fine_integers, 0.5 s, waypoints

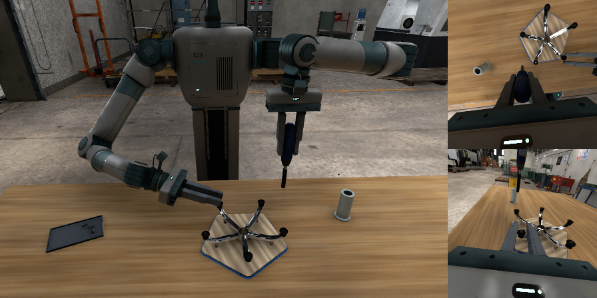R 529 9 82, 17 95 -25, 98 -17 0, 23. L 532 205 246, 0 0 -100, 0 -100 0, 31. Camera 1173 22 586, -89 1 -46, 2 100 -1
52930,901,8160,-15352,-12877,-11915,2266,53224,20487,24570,31393,36,34,3082

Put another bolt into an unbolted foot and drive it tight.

52914,526,8189,-15344,-12876,-11917,1537,53226,20475,24658,31395,37,32,1500
